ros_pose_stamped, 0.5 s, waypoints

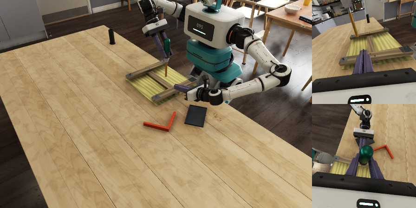R 456 81 263, -5 62 -78, 100 7 -1, 32. L 437 148 89, 6 -95 -30, -100 -4 -8, 2. Base. Camera 1138 889 839, -46 -61 -65, -80 60 -1
right_pose: {position: {x: 0.4563, y: 0.0808, z: 0.2627}, orientation: {x: -0.643, y: -0.691, z: -0.222, w: 0.243}}
right_gripper: {position: 0.0318}
left_pose: {position: {x: 0.4373, y: 0.1481, z: 0.0886}, orientation: {x: 0.564, y: -0.575, z: 0.448, w: 0.388}}
left_gripper: {position: 0.0019}
base: {forward: 0.0000, left: 0.0000, turn_left: 0.000}

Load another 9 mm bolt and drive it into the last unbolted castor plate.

right_pose: {position: {x: 0.4396, y: 0.1177, z: 0.2540}, orientation: {x: -0.631, y: -0.702, z: -0.221, w: 0.245}}
right_gripper: {position: 0.0000}
left_pose: {position: {x: 0.4388, y: 0.1277, z: 0.0895}, orientation: {x: 0.562, y: -0.525, z: 0.468, w: 0.435}}
left_gripper: {position: 0.0000}
base: {forward: 0.0001, left: 0.0000, turn_left: 0.000}
